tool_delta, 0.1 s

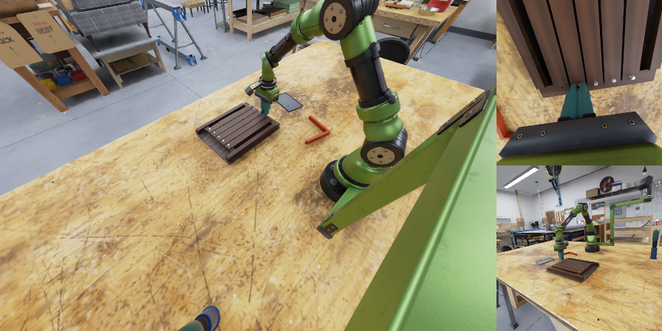R 78 484 643, 2 100 2, -69 0 72, 5. Camera 536, 0 82 57, 100 0 0

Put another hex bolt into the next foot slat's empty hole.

R500500502500500500495
